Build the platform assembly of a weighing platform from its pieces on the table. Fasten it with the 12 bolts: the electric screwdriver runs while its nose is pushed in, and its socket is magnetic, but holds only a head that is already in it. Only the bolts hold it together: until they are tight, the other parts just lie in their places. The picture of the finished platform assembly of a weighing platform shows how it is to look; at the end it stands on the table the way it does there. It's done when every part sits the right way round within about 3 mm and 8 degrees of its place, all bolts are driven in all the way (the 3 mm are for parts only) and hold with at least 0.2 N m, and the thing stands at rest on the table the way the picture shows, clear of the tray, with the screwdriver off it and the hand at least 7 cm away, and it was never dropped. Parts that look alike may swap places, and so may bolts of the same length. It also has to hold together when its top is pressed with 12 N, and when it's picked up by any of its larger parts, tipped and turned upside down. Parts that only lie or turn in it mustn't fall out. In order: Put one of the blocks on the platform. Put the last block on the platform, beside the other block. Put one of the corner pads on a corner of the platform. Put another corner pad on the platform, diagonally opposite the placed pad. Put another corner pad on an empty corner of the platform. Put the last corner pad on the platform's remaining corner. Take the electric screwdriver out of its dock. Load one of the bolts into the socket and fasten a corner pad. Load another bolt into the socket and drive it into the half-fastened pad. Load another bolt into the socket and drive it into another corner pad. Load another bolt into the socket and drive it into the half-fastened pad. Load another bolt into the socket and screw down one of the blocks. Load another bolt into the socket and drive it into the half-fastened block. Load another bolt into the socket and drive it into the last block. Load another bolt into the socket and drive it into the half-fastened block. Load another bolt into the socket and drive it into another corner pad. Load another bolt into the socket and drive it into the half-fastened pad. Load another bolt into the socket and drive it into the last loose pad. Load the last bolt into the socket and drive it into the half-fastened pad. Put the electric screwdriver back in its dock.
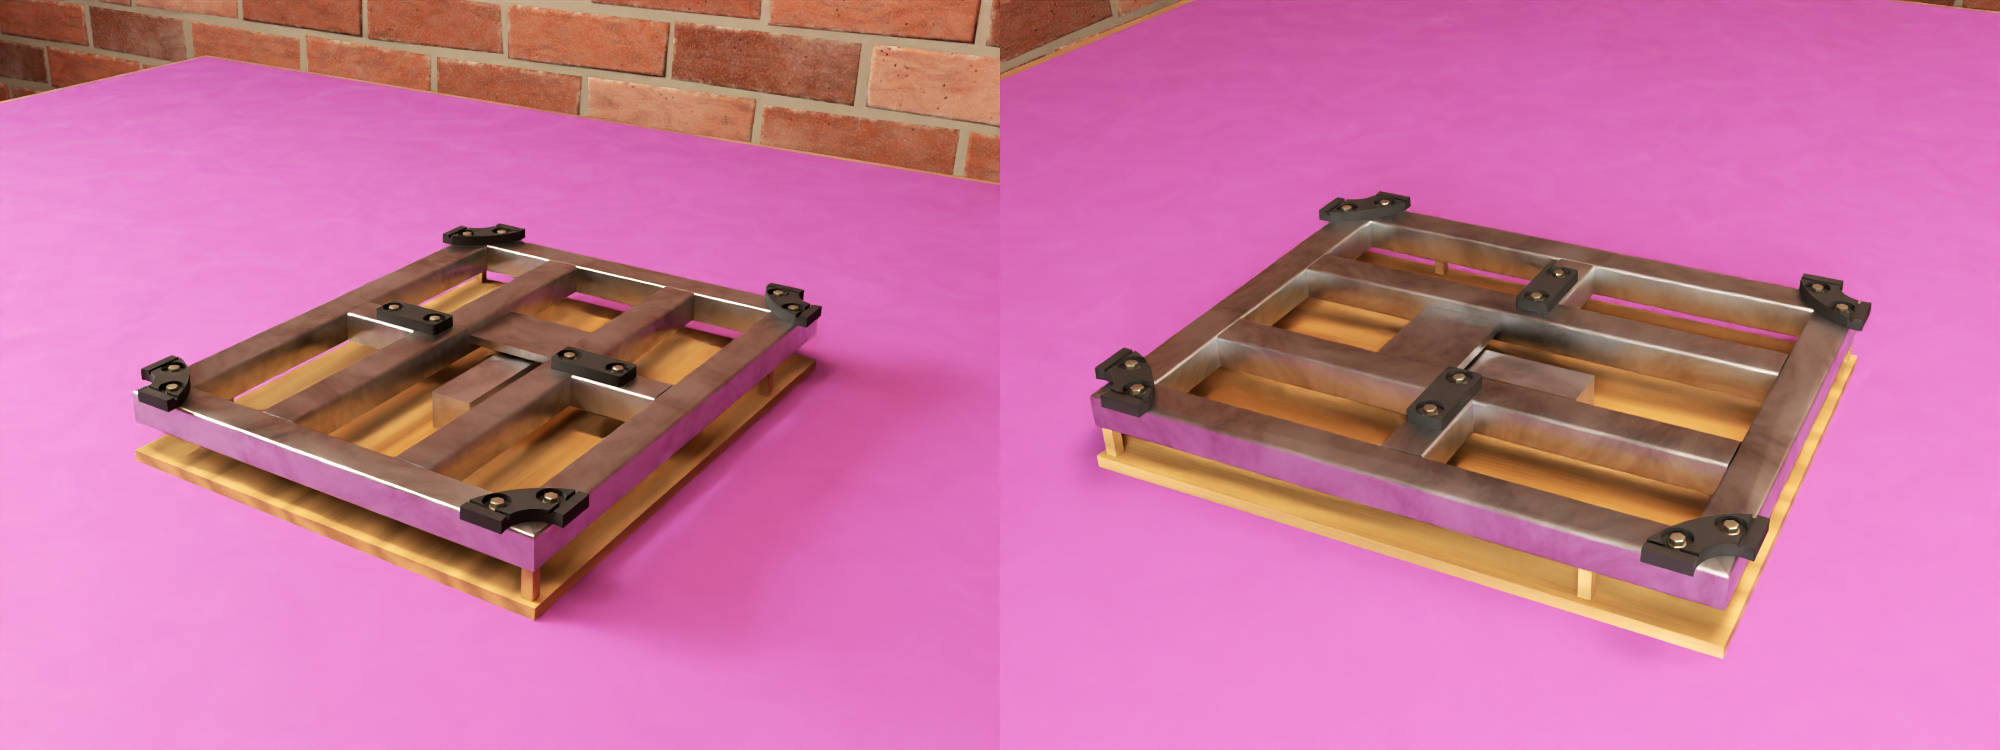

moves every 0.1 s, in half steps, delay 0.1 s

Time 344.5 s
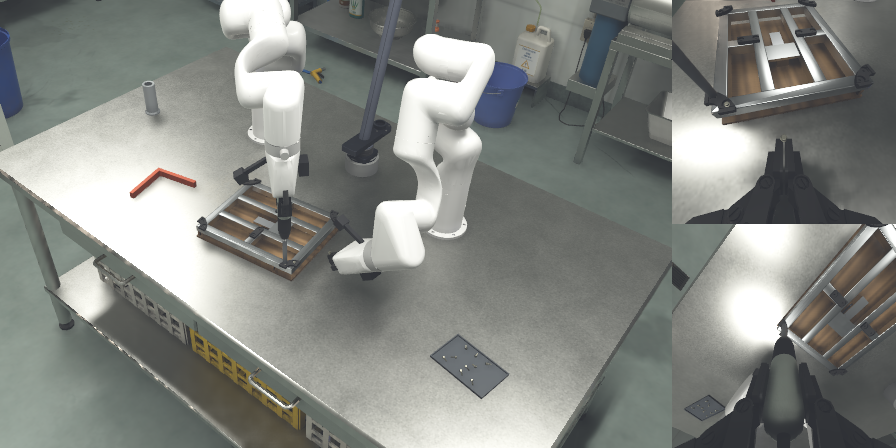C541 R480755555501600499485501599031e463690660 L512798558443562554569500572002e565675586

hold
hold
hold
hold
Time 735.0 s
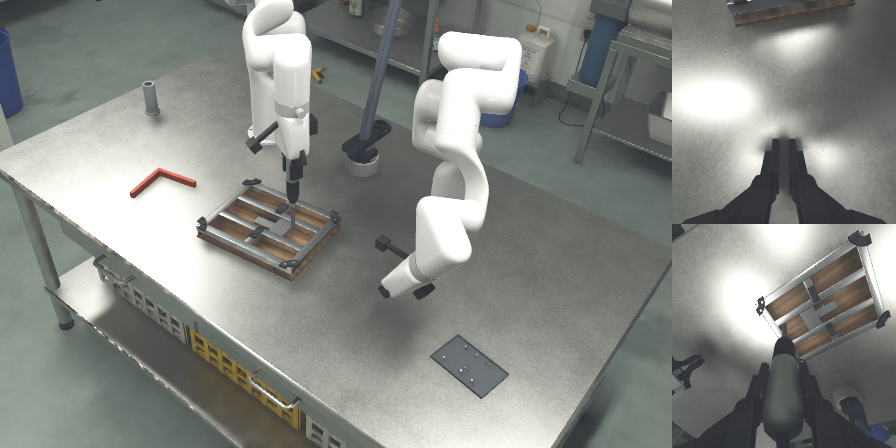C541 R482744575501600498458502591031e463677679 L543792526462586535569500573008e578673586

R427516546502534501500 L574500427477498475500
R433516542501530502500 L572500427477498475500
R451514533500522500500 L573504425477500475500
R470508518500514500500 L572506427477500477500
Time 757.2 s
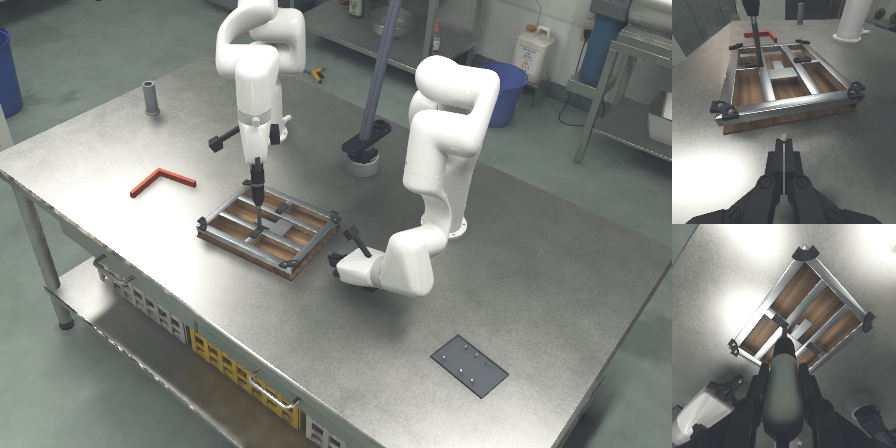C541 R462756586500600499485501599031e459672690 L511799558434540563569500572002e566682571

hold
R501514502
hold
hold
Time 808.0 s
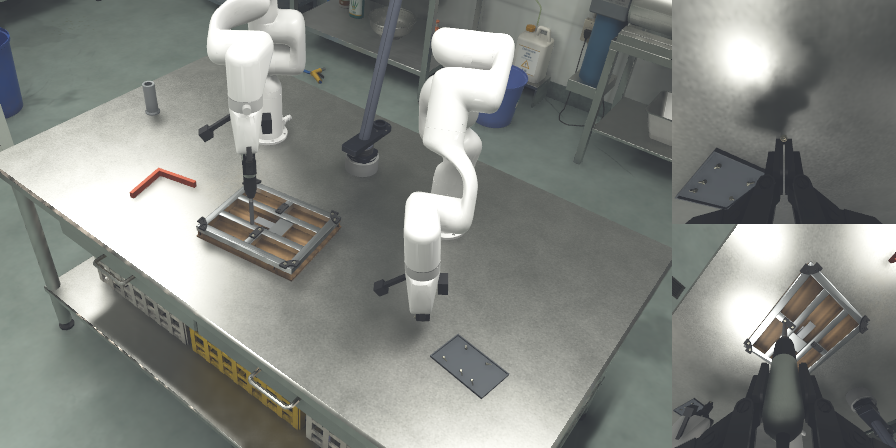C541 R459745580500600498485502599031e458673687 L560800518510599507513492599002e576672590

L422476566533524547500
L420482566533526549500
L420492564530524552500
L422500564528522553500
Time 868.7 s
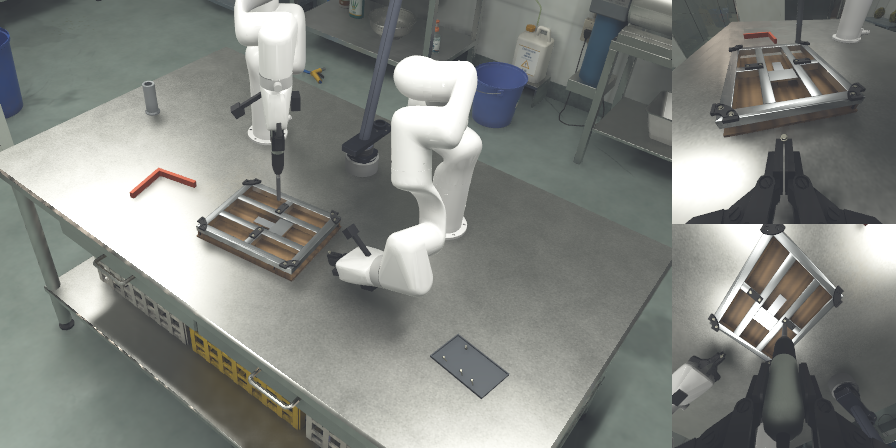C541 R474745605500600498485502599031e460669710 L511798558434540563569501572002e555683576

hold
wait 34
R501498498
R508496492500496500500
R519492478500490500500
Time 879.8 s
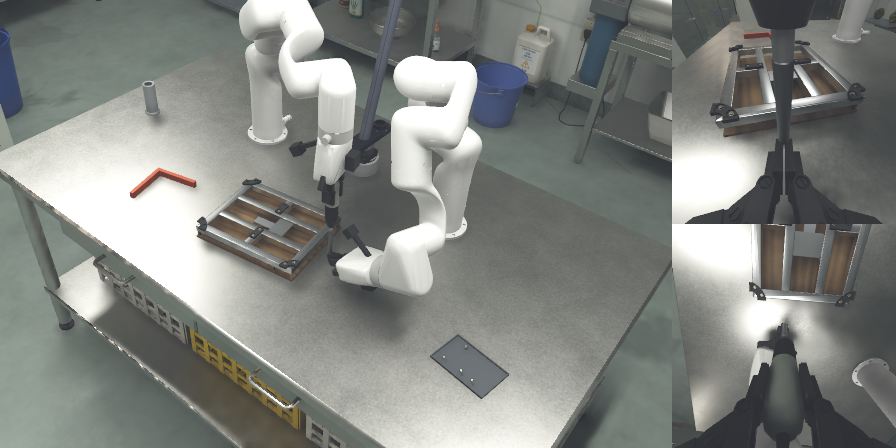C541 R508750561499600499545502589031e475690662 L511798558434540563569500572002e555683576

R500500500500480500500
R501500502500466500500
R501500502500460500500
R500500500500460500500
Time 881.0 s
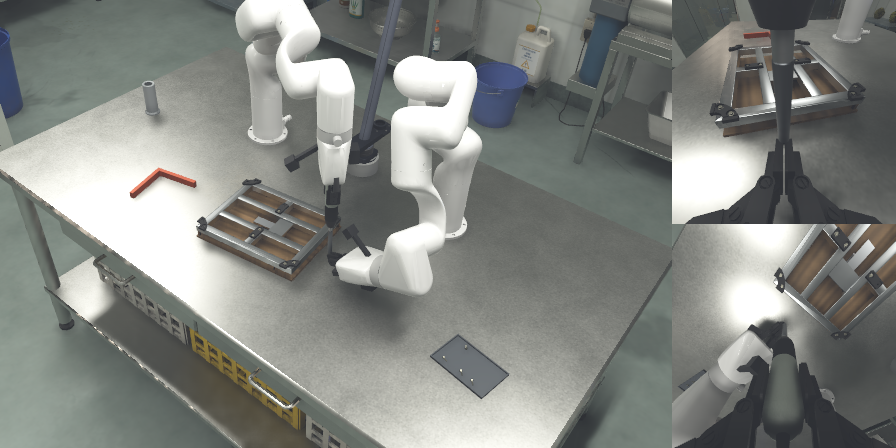C541 R507750561501600499488501599031e473690661 L511798558434540563569500572002e555683576

hold
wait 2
R501500502498492501500
R500496500498472501500
R500494500500456500500
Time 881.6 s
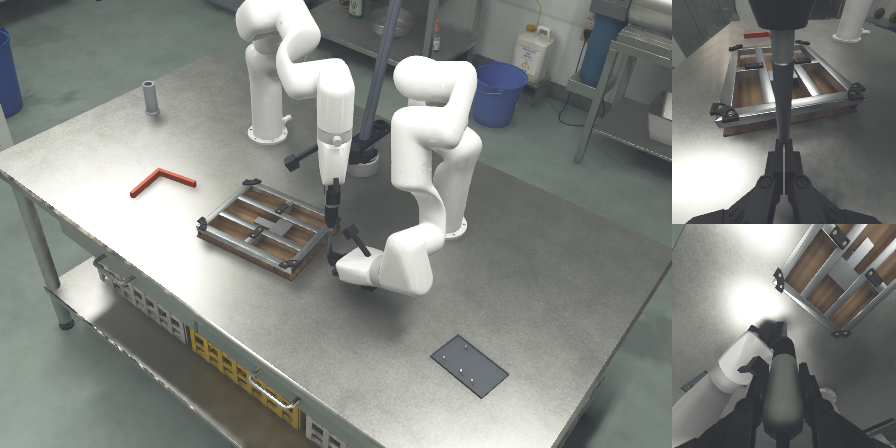C541 R507750561500600498487502599031e472690662 L511798558434540563569500572002e555683576

R498496499500452500500
R499496498500450500500
R499496498500450500500
R498496501500452500500
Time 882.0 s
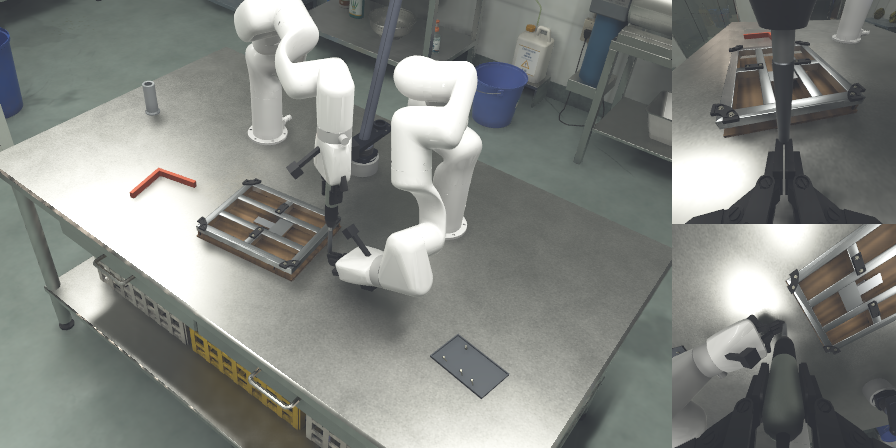C541 R507750561501600499453501588031e471690661 L511798558434540563569500572002e555683576

R498496501500452500500
R500496500500450500500
R500498500500450500500
R502498499498450501500
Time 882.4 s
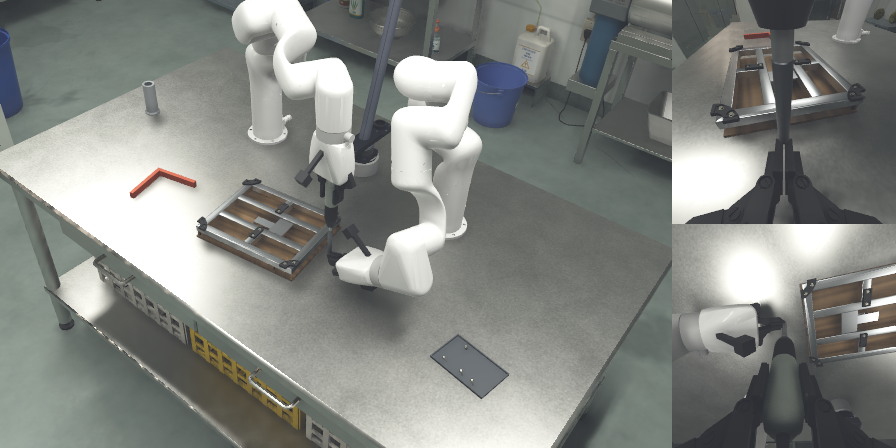C541 R507750560502600499423502564031e470690661 L511798558434540563569500572002e555683576

R500498500500450500500
R500498500500450500500
R500498500500452500500
R500498500500460500500
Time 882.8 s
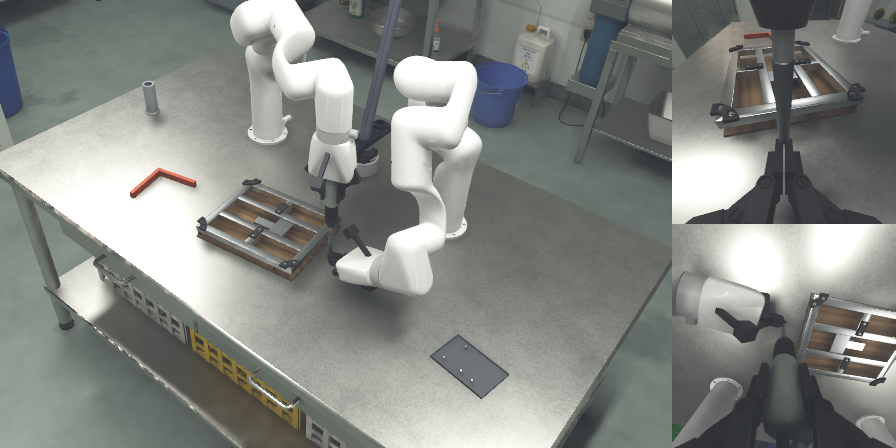C541 R507750560502600500405502531031e469691660 L511798558434540563569500572002e555683576

R500498500500486500500
R500498500500506500500
hold
R500500500498508501500
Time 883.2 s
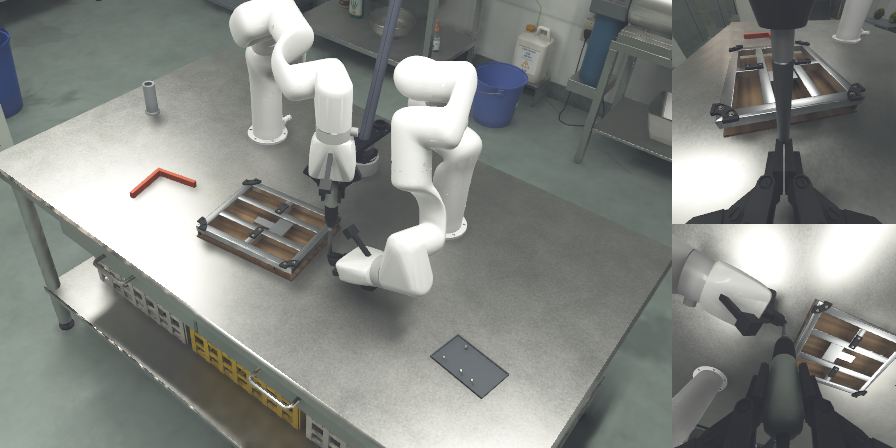C541 R507750560502600500402502518031e469691660 L511798558434540563569500572002e555683576

R500500500498522501500
R500498500500534500500
R500498500500538500500
R500498500500540500500
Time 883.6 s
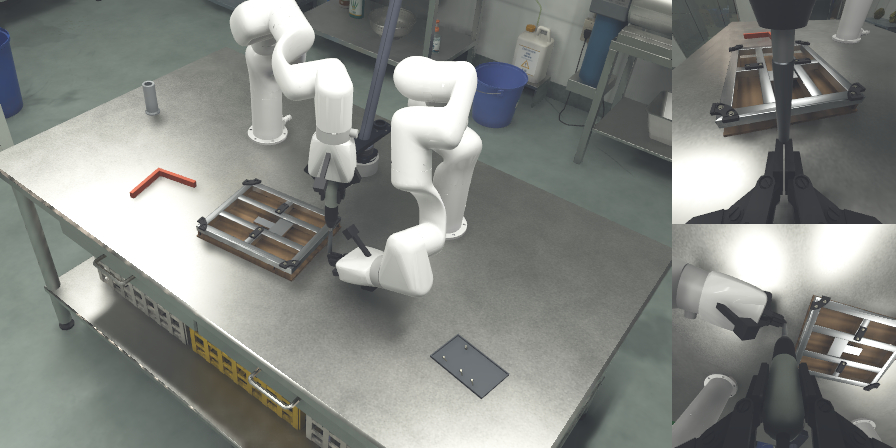C541 R507750560502600500405502532031e469691660 L511798558434540563569500572002e555684576

R500498500498542501500
R500500500500542500500
R499500498501540502500
R499500498500530500500
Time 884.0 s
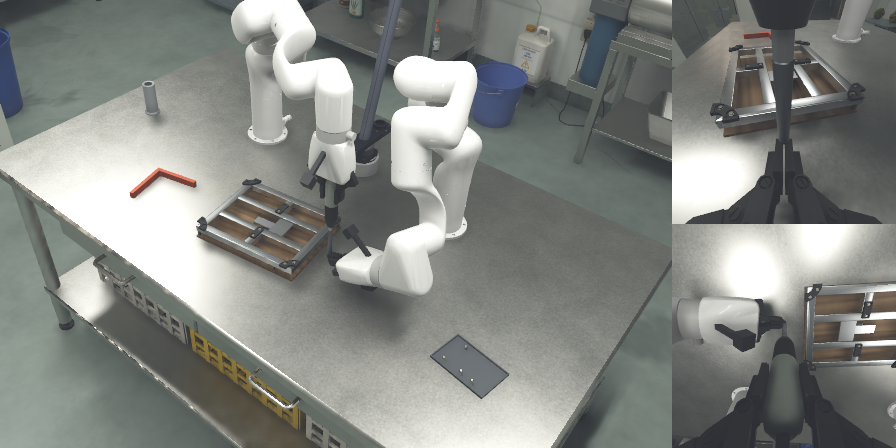C541 R507750560502600499420502560031e470690661 L511798558434540563569500572002e555683576

R500500500498510501500
R500500500498494501500
hold
hold
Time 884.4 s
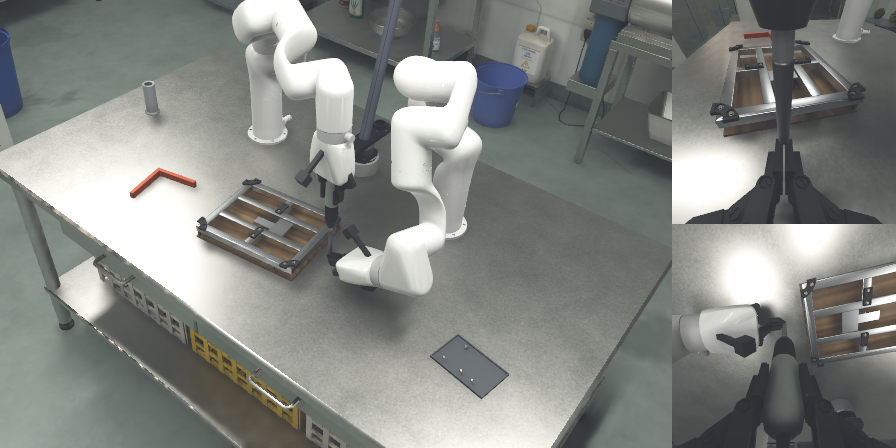C541 R507750560501600499427502568031e470690661 L511798558434540563569500572002e555683576

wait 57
L500500500500500500508
hold
hold
R500498500
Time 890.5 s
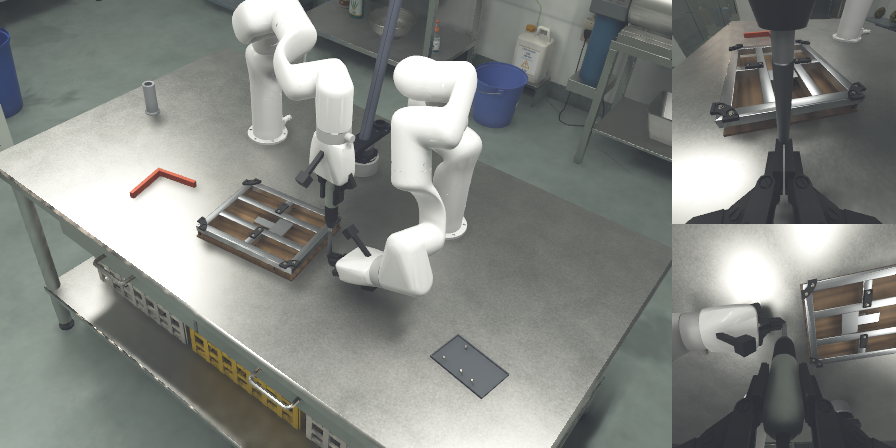C541 R507751560501600499426502568031e470690661 L511799558434541563569500572004e555683576

hold
R500492500 L507498494
R500488500 L513498488
R500480500 L526496475
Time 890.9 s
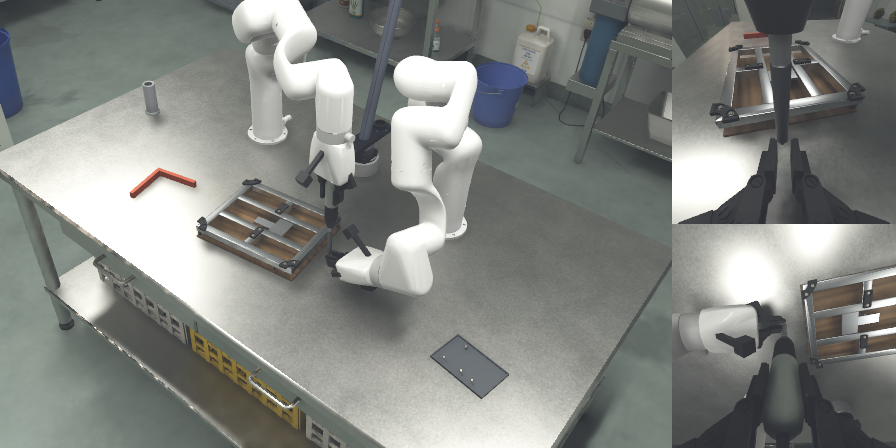C541 R507750560501600499426502568031e470690661 L511798558434540563569500572014e555683576

R500472500 L538494463
R500472500 L537494459
R499480498 L526496473e496510485
R500492500 L513498488
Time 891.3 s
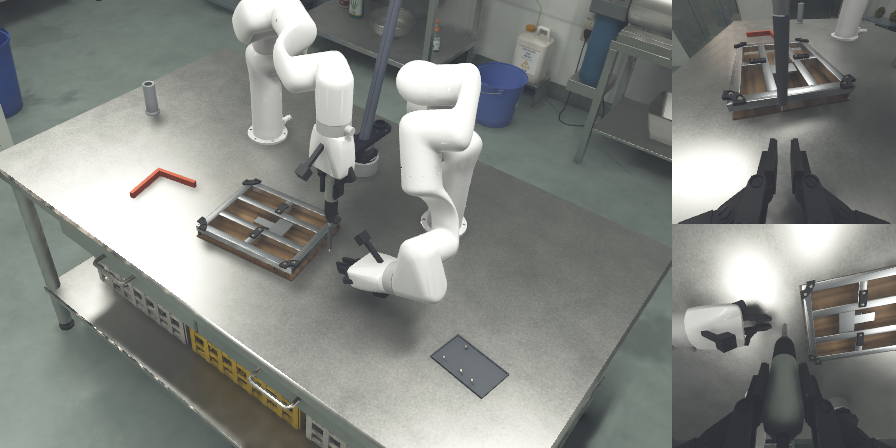C541 R507745560501600498426502568031e471690661 L518797551434541563569501573014e557685572

R500496500
hold
hold
R500498500
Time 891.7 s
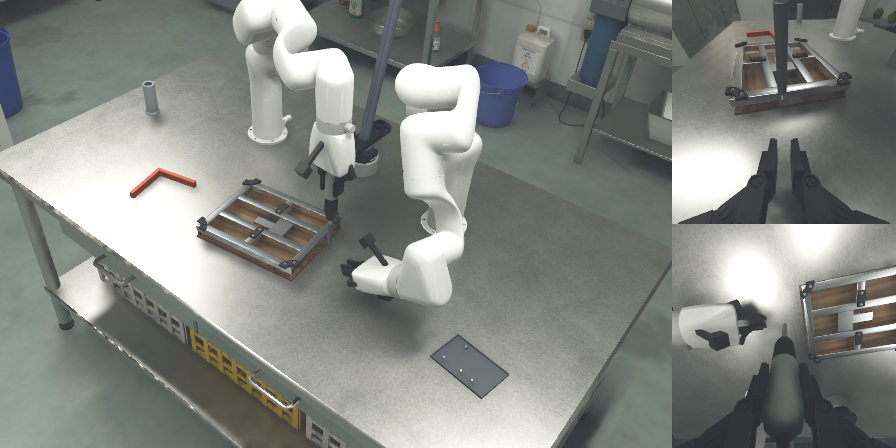C541 R507745560501600499426502568031e471691661 L520797549434541563569500572014e556685571

hold
hold
hold
hold
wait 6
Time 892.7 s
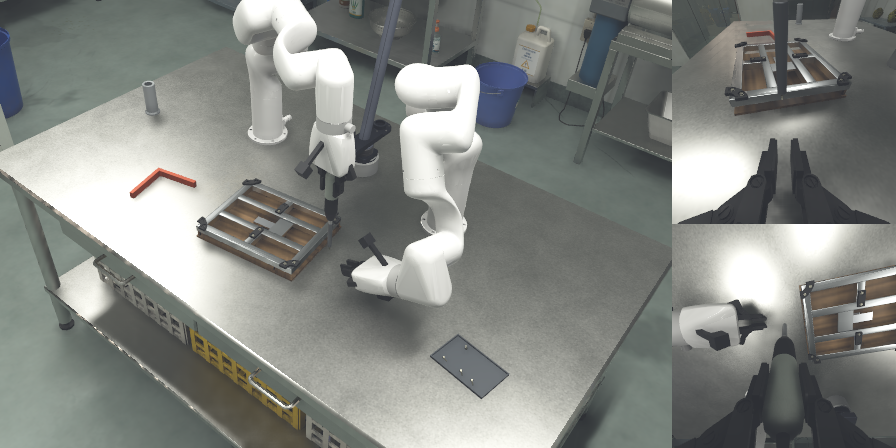C541 R507745560501600499426502568031e471691661 L520797550434540563569500572014e556685571

hold
hold
hold
hold
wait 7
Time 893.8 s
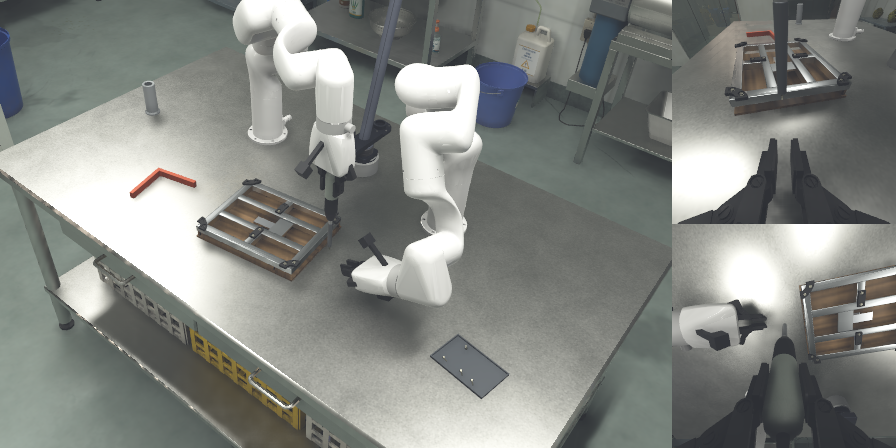C541 R507745560501600499426502568031e471691661 L520797550434540563569500572014e556685571

hold
hold
hold
hold
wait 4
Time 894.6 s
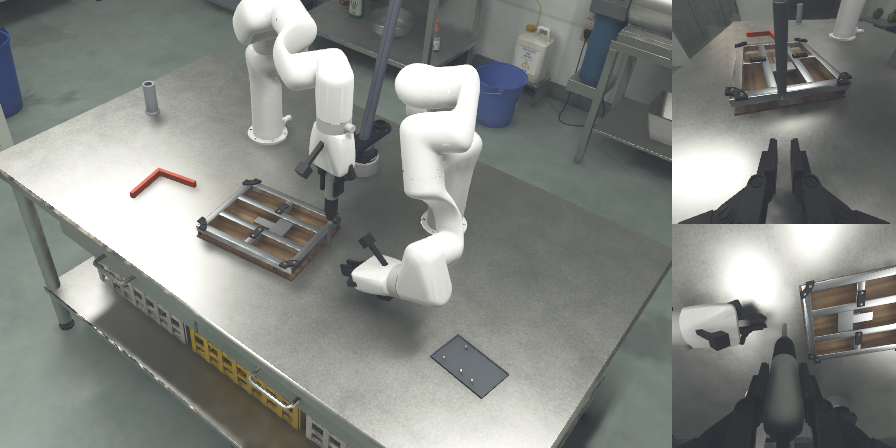C541 R507745560501600499426502568031e471691661 L520797550434540563569500572014e556685571

hold
hold
hold
hold
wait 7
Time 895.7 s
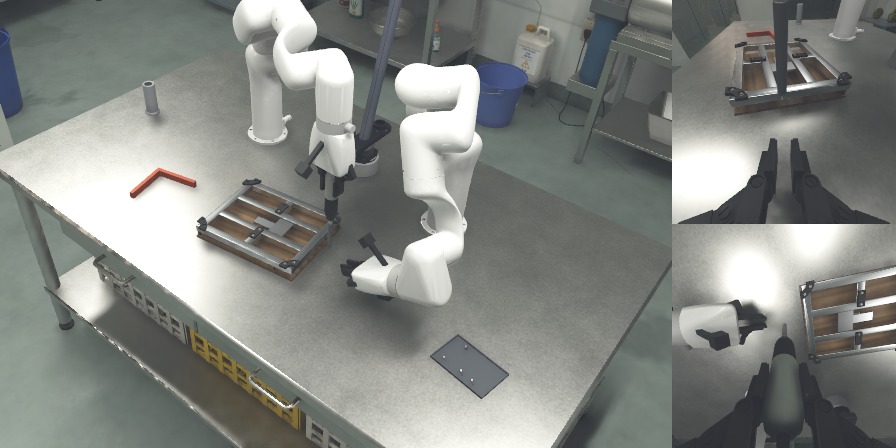C541 R507745560501600499426502568031e471691661 L520797550434540563569500572014e556685571

hold
hold
R499498502 L499500498502500499500
R496496509502502499500 L498500492505498495500
R489494521500508500500 L496500485509494487497
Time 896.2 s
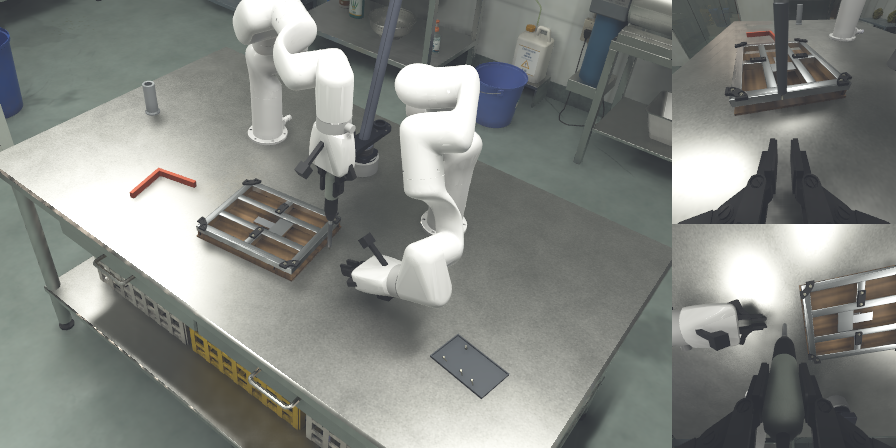C541 R507745560501600499426502568031e471690661 L520797549434540563569500572014e556686571

R478492541500516500500 L492500469518486475500
R466490559500522500500 L490500455528480464500
R457492571500528500500 L487498443534476454500
R458492577500530500500 L486500438536472449500
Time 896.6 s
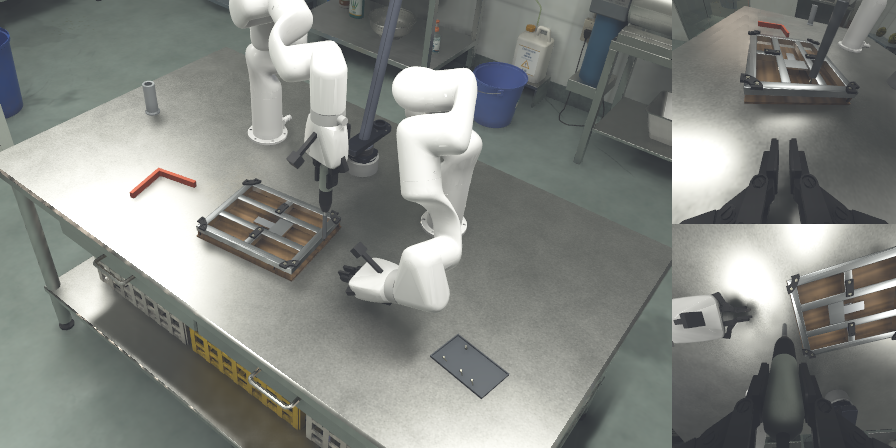C541 R503744569501600499434502575031e467682670 L518797543435543563560478577011e554687570

R460496577502528499500 L483498434536470449500e475528484
R460502575502528499500 L485500436536468449500
R460506575501530502500 L484500438536468449500
R460508575501530502500 L490504438536466449500
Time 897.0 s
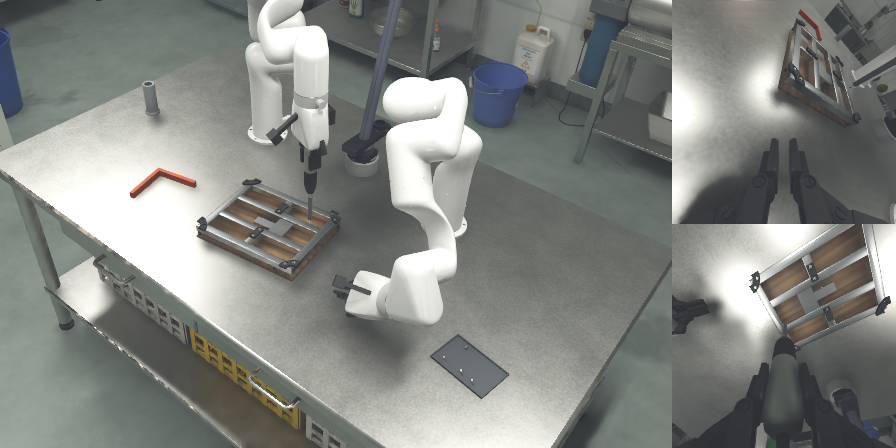C541 R493743585501600498452502588031e463673688 L515796529440550562527439575011e550693566

R457512573502530499500 L491502442534466450500
R458514571502528499500 L491498442532464450500
R464514567500524500500 L494498444532464450500e485530483
R469512556500522500500 L498500445532462448500
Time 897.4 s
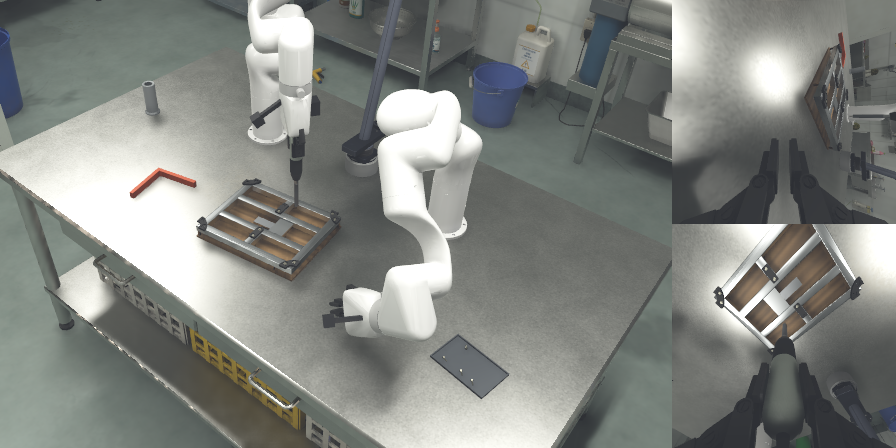C541 R484746602501600498473502596031e461670705 L512796516444556562481420556011e547699562

R477508539500516500500 L497500447530462449500
R491504523 L499502447529460451500
R496500509501502502500 L503504450531458451500
L504500453529458451500
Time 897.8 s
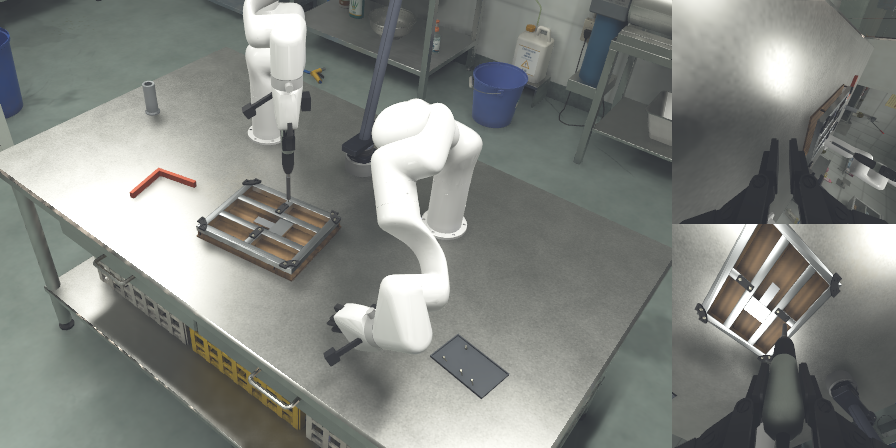C541 R480749611501600498484502599031e460669715 L512797504450562560438425526011e545706557

L509500454527458452500e497532482
L513500453526456450500
L512502460527456452500
L515498461525456452500
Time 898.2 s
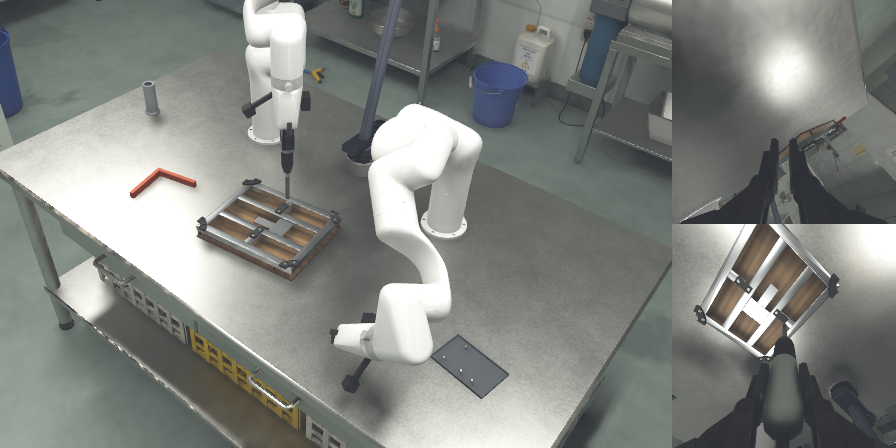C541 R479749611500600498485502599031e460669715 L513797493455567559413452488011e545713553

L521502461525454452500
L520500466523454453500
L527502468523452453500
L527500470521452455500
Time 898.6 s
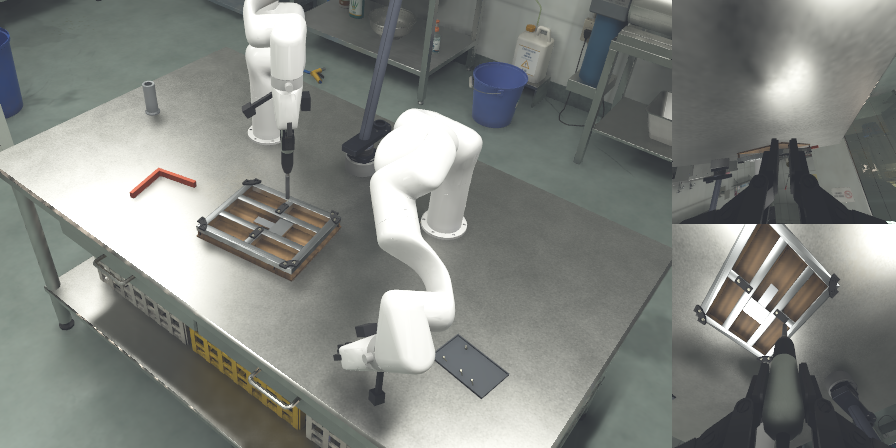C541 R479749611500600498485502599031e460669715 L517797485461572557413491451011e547718549

L532500473521450453500
L535500476519450454500e504518491
L538502478519450454500
L542502481517450454500
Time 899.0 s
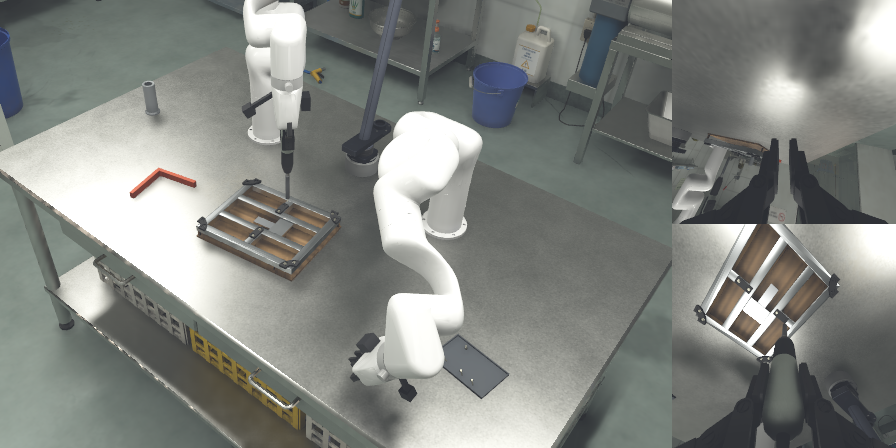C541 R479749611500600498485502599031e460669715 L524797479465576555440527425011e549721546

L545500482517448454500
L544500486516448457500
L551502489515446455500
L553498488514446457500
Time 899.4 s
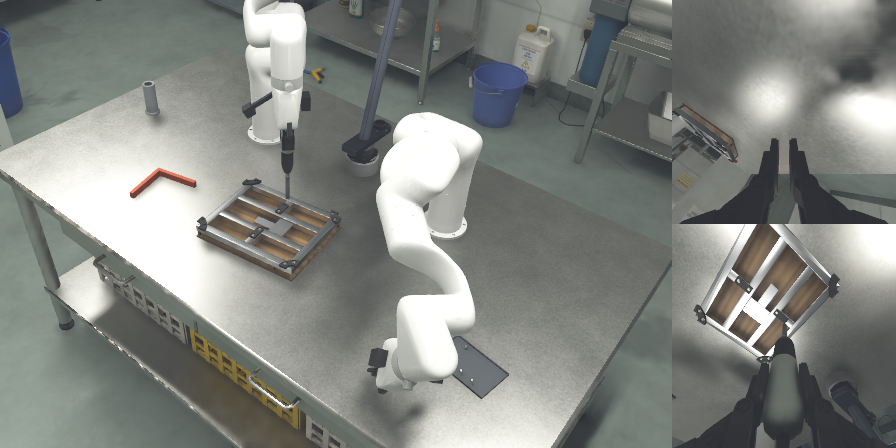C541 R479749611500600498485502599031e460669715 L534798475471580553486551415011e550723545

L556498492512446458500
L558500493512446458500e496506501
L554498494510446458500
L559502497510444458500
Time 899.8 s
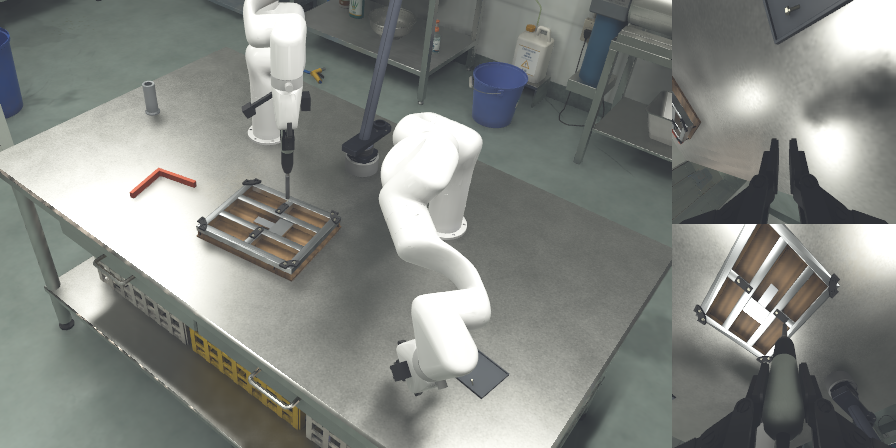C541 R479749611500600498485502599031e460669715 L547797473476583550538555426011e550723545

L562500498508444461500
L564504500508444461500
L563504502508444461500
L565504504506442461500e492512502
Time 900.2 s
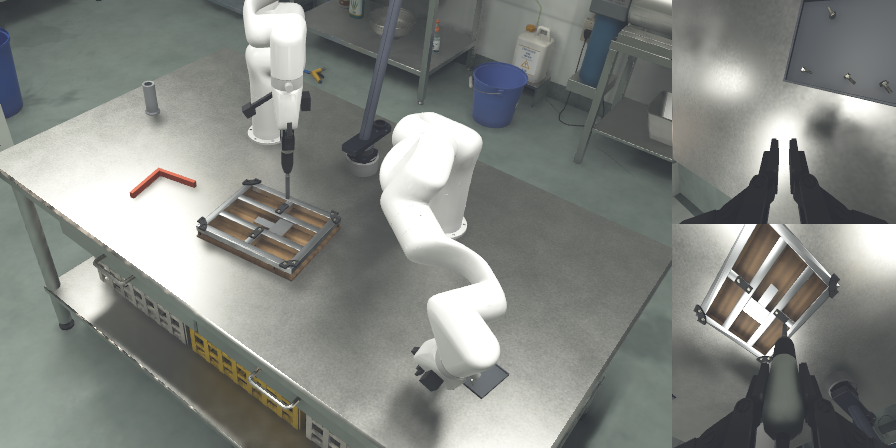C541 R479749611500600498485502599031e460669715 L560798473481586547579541455011e550723545

L567500503504442462500
L565498504503444462500
L560498501502450467500
L548500500501458473500
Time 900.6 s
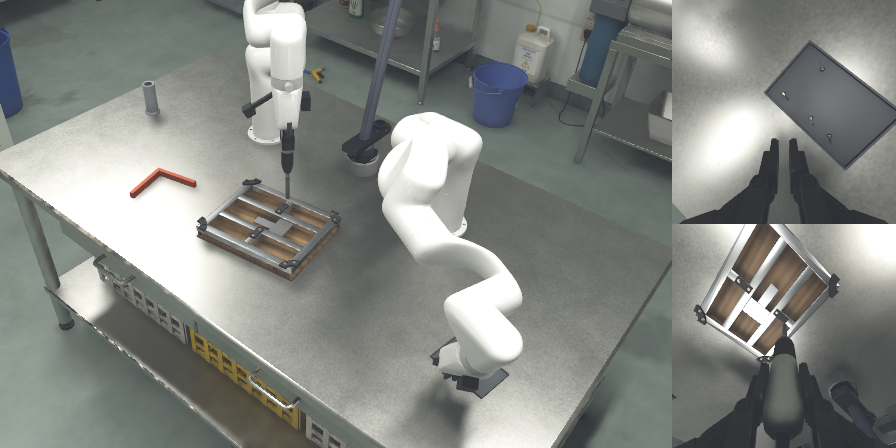C541 R479749611500600498485502599031e460669715 L575798474487589543599516497011e548725545

L533504500501472481500
L518502499501486489500
L506500500501494496500
L502500499
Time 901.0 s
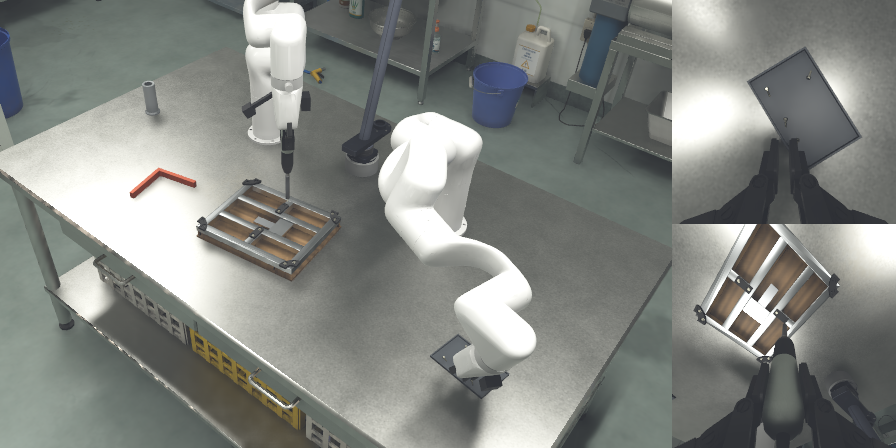C541 R479749611500600498485502599031e460669715 L582798474491590542598501520011e549726545

hold
hold
hold
hold
hold
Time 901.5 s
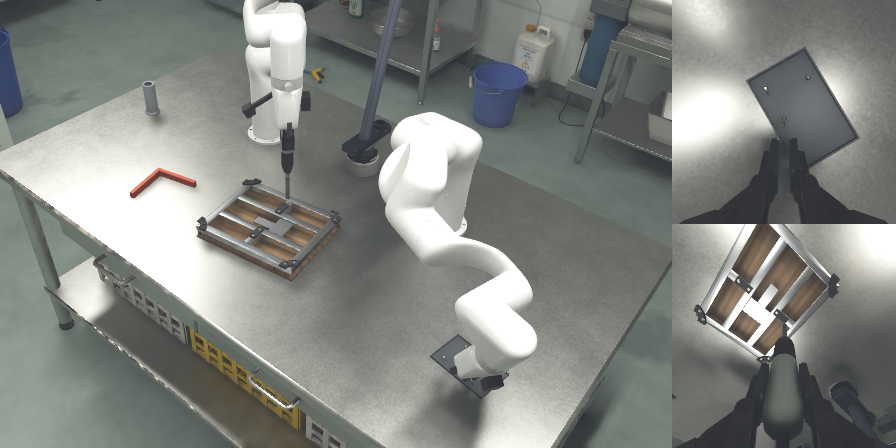C541 R479749611500600498485502599031e460669715 L583798474491590542598500520011e549726545

hold
hold
hold
hold
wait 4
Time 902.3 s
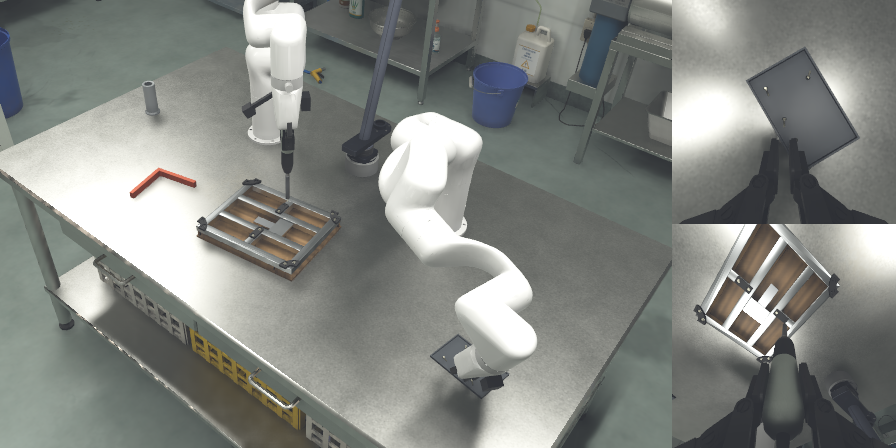C541 R479749611500600498485502599031e460669715 L583798474491590542598501520011e549726545

hold
hold
hold
hold
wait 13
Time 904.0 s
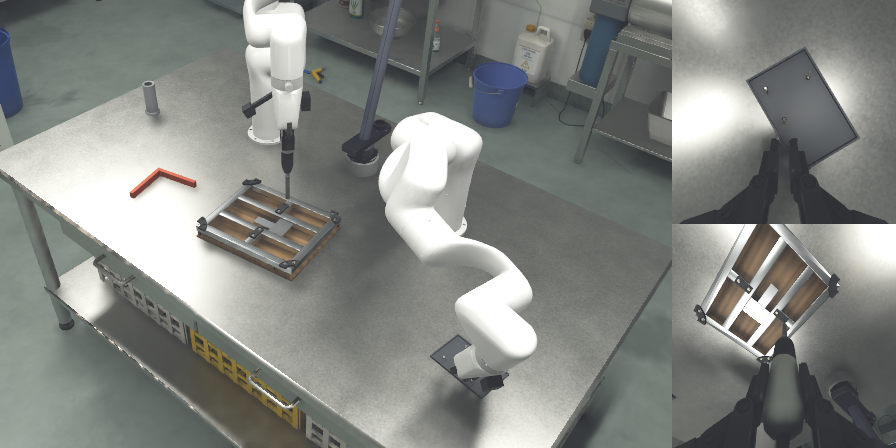C541 R479749611500600498485502599031e460669715 L583798474491590542598501520011e549726545

hold
hold
hold
hold
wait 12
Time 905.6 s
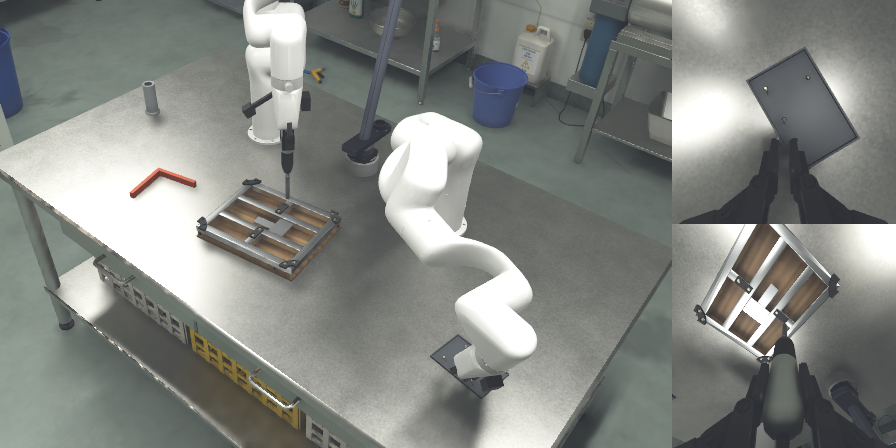C541 R479749611500600498485502599031e460669715 L583798474491590542598501520011e549726545

hold
hold
hold
hold
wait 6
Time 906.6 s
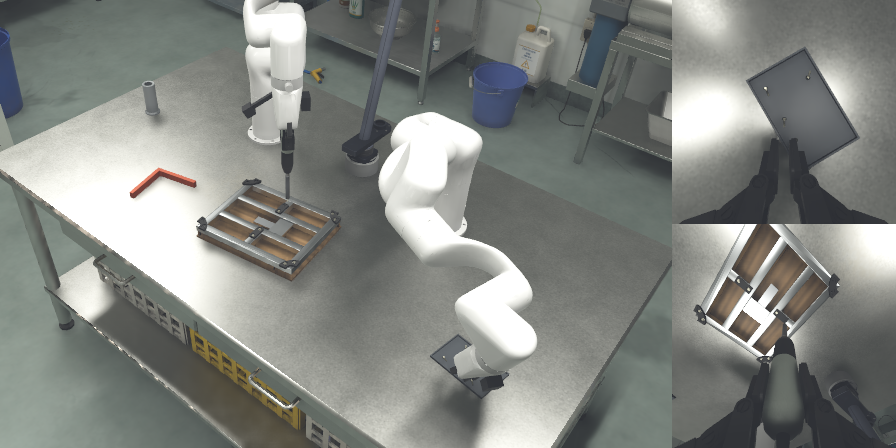C541 R479749611500600498485502599031e460669715 L583798474491590542598501520011e549726545

hold
hold
hold
hold
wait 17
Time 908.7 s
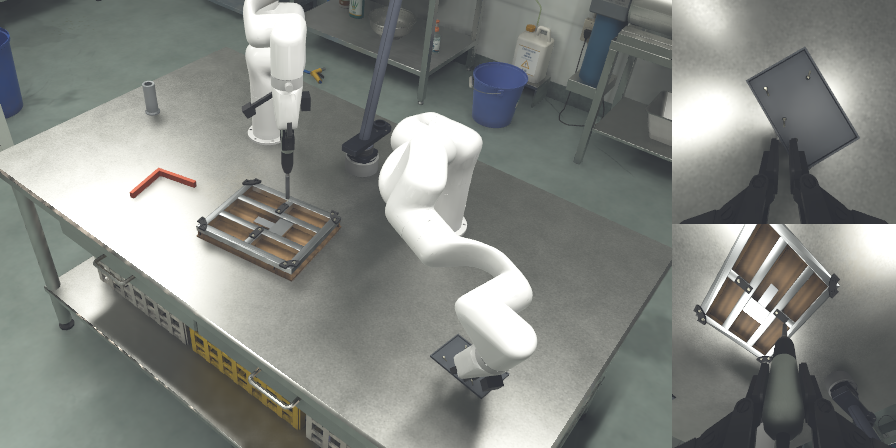C541 R479749611500600498485502599031e460669715 L583798474491590542598501520011e549726545

hold
hold
hold
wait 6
R498500501 L501500502
